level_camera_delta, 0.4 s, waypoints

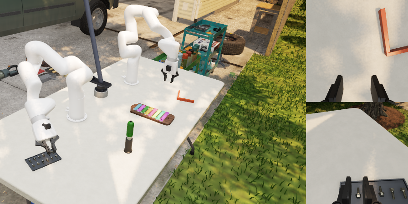R -396 949 1089, 55 52 -66, -77 -1 -64, 18. L 225 860 1885, 0 100 0, 91 0 -42, 45. Camera 1010, 6 49 87, 99 -12 0

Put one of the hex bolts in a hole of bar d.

R498531498499499498497 L500500500500500500500
